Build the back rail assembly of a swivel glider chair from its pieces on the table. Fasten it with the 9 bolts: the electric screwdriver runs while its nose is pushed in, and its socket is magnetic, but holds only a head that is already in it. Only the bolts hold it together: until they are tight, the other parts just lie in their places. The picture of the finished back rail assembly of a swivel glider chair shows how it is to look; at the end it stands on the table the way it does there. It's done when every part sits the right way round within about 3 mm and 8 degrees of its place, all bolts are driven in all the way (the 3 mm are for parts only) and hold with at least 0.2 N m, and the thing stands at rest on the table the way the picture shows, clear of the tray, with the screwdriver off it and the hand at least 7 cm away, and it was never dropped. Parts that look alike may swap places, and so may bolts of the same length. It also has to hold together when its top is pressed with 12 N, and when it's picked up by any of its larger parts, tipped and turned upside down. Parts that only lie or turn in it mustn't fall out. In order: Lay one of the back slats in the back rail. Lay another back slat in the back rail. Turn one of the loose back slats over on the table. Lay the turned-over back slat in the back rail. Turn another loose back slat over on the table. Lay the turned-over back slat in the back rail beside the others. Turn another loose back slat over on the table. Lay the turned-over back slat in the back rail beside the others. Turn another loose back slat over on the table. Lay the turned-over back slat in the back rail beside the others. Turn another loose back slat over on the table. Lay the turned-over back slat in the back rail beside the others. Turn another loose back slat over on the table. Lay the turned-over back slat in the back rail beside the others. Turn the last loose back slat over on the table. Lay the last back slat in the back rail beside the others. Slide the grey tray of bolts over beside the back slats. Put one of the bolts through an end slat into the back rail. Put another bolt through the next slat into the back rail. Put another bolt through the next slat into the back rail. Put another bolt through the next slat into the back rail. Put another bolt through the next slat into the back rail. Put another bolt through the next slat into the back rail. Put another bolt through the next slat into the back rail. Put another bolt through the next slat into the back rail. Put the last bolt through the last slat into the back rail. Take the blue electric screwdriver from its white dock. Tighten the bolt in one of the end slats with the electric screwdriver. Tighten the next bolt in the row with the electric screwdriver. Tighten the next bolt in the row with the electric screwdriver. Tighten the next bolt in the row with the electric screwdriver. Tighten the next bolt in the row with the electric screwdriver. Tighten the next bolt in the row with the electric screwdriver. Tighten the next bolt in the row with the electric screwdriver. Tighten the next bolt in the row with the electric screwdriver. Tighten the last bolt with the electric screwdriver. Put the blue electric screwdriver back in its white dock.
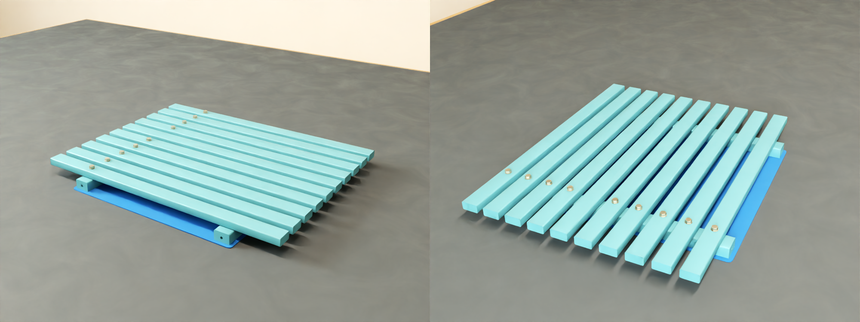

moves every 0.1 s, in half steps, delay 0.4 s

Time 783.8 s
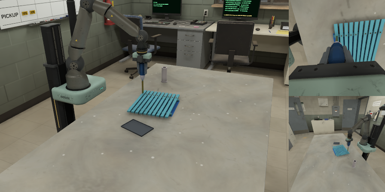C525 R497643635500600501594500467033e420537649

R500508500
R500508500
hold
R500510500
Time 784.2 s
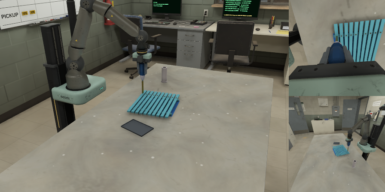C525 R497643635500600501594500467033e420537649

hold
hold
hold
hold
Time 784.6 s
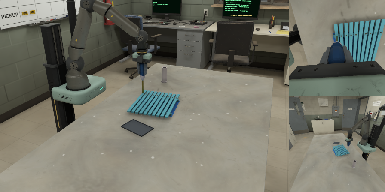C525 R497643635500600501594500467033e421538649

R500510500
hold
hold
hold
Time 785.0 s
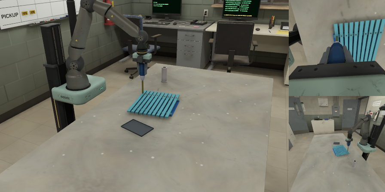C525 R497643635500600501594500467033e421538649

hold
hold
hold
hold
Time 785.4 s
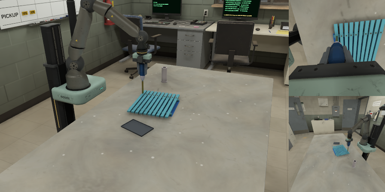C525 R497643635500600501594500467033e421538649

hold
hold
R500508500
R500510500
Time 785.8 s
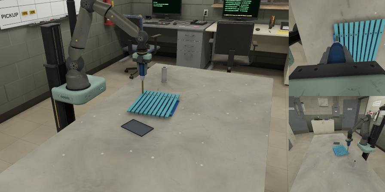C525 R497643635500600501594500467033e421538649

hold
hold
hold
hold
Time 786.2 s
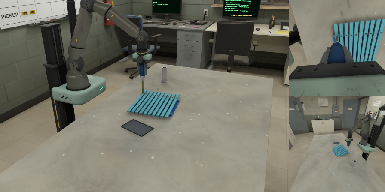C525 R497644635500600501594500467033e421538649

hold
hold
hold
R500510500
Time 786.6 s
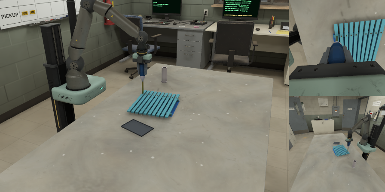C525 R497644635500600501594500467033e421538649

hold
hold
hold
hold
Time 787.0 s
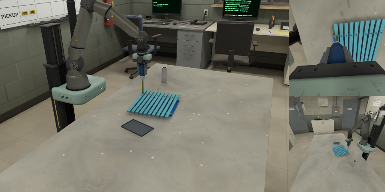C525 R497644635500600501594500467033e421538649

hold
hold
hold
hold
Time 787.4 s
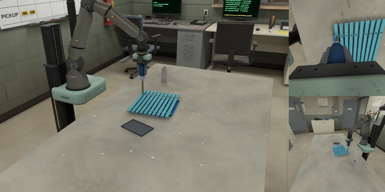C525 R497644635500600501594500467033e421538649

R500510500
hold
hold
R500508500
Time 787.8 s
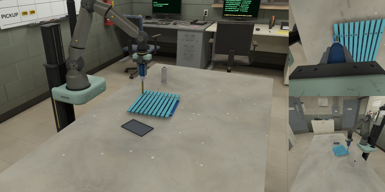C525 R497644635500600501594500467033e421538649

hold
hold
hold
hold
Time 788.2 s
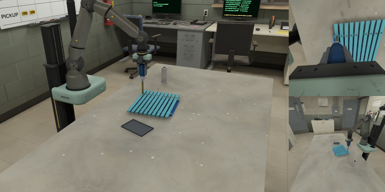C525 R497644635500600501594500467033e421538649

hold
hold
Re501500487
hold
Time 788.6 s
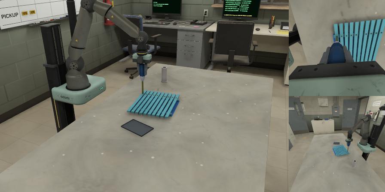C525 R497644635500600501594500467033e421538649

hold
hold
hold
hold
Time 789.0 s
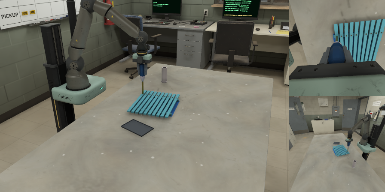C525 R497644635500600500594500467033e421538648

hold
hold
R500506500
R500498500
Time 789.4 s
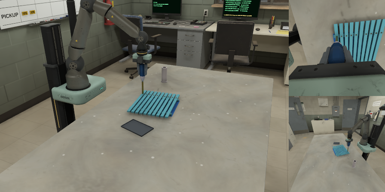C525 R497644635500600500594500467033e421538647

R499486498
R498474497
R497460495
R495458486
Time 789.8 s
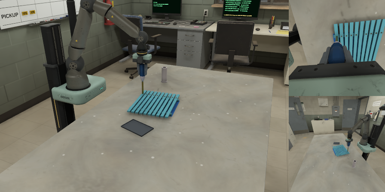C525 R497644635500600500594500467033e421538647

R495466482
R495482486
hold
hold
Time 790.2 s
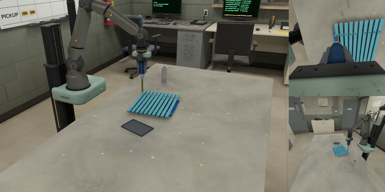C525 R496639635500600501594500467033e418537647

hold
hold
hold
hold
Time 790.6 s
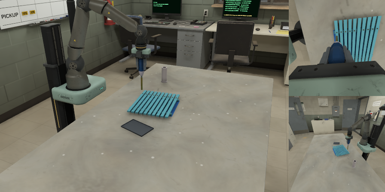C525 R495635632500600501594501466033e416536646

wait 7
R501488502
R502466503
R510448515
R523438538499502498500
R535442559499504498500
R542454573500504500500
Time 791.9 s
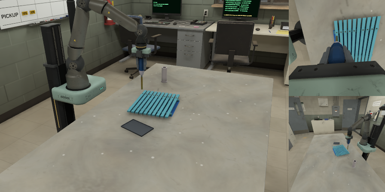C525 R496633632500600501594500466033e415536647

R548470581500504500500
R550480585500506500500
R550486585500506500500
R550494585502506499500
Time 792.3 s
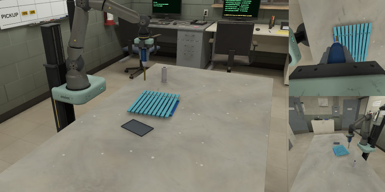C525 R501620642501600500594500465033e414535648

R549498587502506499500
R551498586500506500500
R554500587500506500500
R552500588
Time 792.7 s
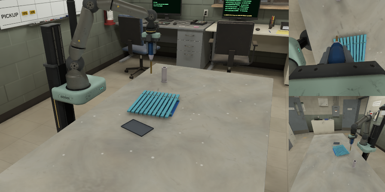C525 R513616661500600500592500461033e423538653

R550498589501504497500
R550498585499506498500
R545498574500506500500
R534500557
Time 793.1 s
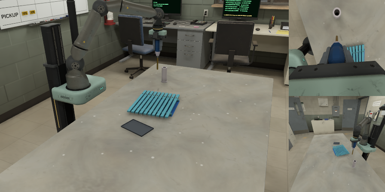C525 R524616680500600500590500457033e435545659

R519508535502502499500
R508530516
R501550502
R499562498
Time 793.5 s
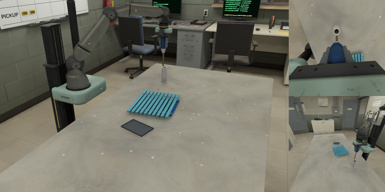C525 R534616698500600500588500453033e448555669

R499566498
R500568500
R500560500
R499544498
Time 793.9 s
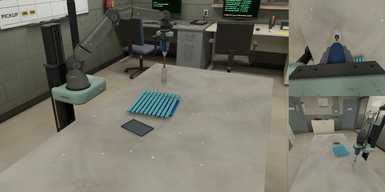C525 R536625701500600501588500452033e451559671

R499528498
R500520500
R501516502
R500514500
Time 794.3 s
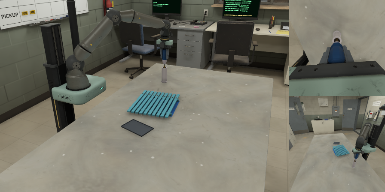C525 R536639701500600501588500452033e453560672

R500514500
R500514500
R500510500
hold
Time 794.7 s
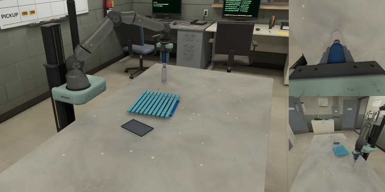C525 R536644701500600501588500453033e454561672

R500498500
hold
hold
hold
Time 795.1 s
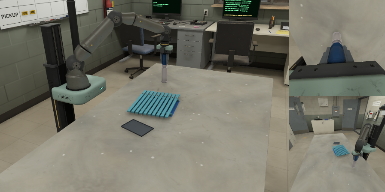C525 R536647701500600500588500452033e454562673

R500500500500500500527
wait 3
R500496500
R500478500
R498458501
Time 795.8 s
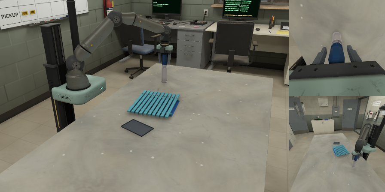C525 R536647701500600501588500452060e454562673

R498440501
R501428502
R502424499
R499430498
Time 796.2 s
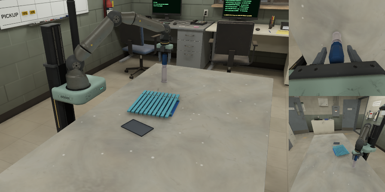C525 R536644701500600501588500452060e454562673

R499446498
R500462500
R500482500
R500496500
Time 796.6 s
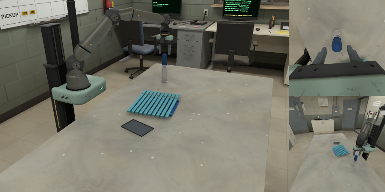C525 R536628701501600501588500453060e451559672

hold
hold
hold
hold
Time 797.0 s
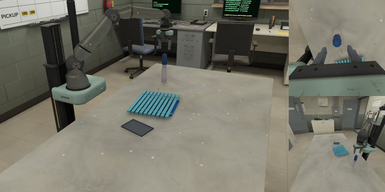C525 R536621701500600501588500453060e451559672

hold
hold
hold
hold
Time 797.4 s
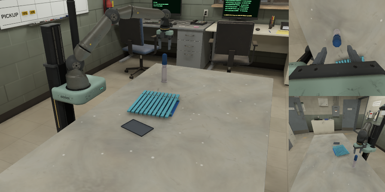C525 R536621701500600501588500453060e451559672

hold
hold
hold
hold
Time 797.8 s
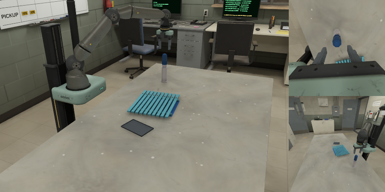C525 R536621701500600501588500453060e451559672

done
